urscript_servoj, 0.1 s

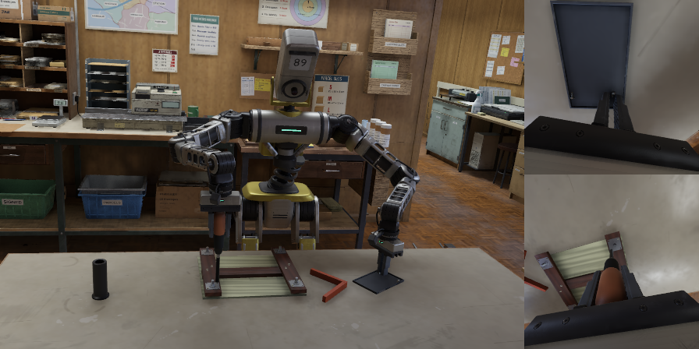R joints 79 38 -73 66 79 -96 26, 557 -282 954, -1 1 -100, 1 -100 -1, 34. L joints 43 46 -58 88 -120 84 -35, 450 278 775, 0 0 -100, -93 -36 0, 10. Torso joints 421. Base. Camera 1874 -374 1515, -95 15 -28, 14 99 6
servoj([1.3862, 0.6684, -1.2741, 1.1572, 1.3715, -1.6807, 0.4517]) # right
rq_move(176) # right
servoj([0.7482, 0.8099, -1.0116, 1.5443, -2.1015, 1.4706, -0.6028]) # left
rq_move(233) # left
set_torso([0.421])
set_base([0.000, 0.000, 0.0000])

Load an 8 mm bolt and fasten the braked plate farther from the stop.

servoj([1.3863, 0.6674, -1.2740, 1.1562, 1.3710, -1.6812, 0.4516]) # right
rq_move(198) # right
servoj([0.7463, 0.8080, -1.0133, 1.5398, -2.1034, 1.4661, -0.6043]) # left
rq_move(255) # left
set_base([0.000, 0.000, 0.0002])
